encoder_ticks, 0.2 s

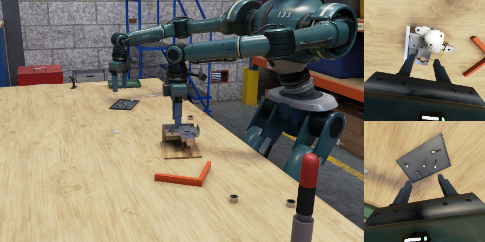R joints 64 72 -70 69 -97 81 -126, 456 -561 838, 2 -3 -100, 85 53 0, 67. L joints 88 10 -99 66 -88 81 -150, 541 30 866, 0 0 -100, 44 90 0, 48. Torso joints 358. Base. Camera 1233 1078 1267, -53 -79 -31, -83 56 1
2772,2862,1253,2834,941,2973,617,67,3051,2164,925,2802,1045,2970,345,48,358,0,0,2048

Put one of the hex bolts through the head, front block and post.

2724,2935,1239,2948,912,2876,581,29,3052,2164,925,2803,1045,2970,346,48,358,0,0,2048
